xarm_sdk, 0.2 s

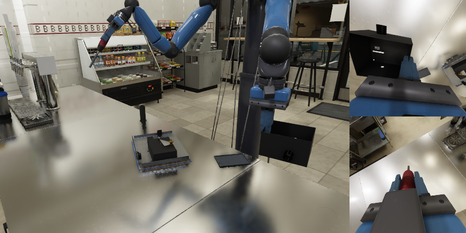R 689 -367 561, 69 -17 -71, -30 -95 -7, 36. L 635 512 319, 0 0 -100, 27 -96 0, 0. Base. Camera 1234 821 597, -60 -72 -35, -76 65 -3
right.set_servo_cartesian([688.5, -367.5, 561.5, -174.7, -44.8, -21.1])
right.set_gripper_position(323)
left.set_servo_cartesian([634.8, 512.1, 319.1, -180.0, 0.2, 15.4])
left.set_gripper_position(3)
base.move(0.0, 0.0, 0.0)

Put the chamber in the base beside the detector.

right.set_servo_cartesian([688.9, -367.4, 568.0, -174.6, -45.0, -21.2])
right.set_gripper_position(4)
left.set_servo_cartesian([634.9, 513.0, 324.7, -179.6, 0.1, 15.4])
left.set_gripper_position(0)
base.move(0.1, 0.0, 0.0)
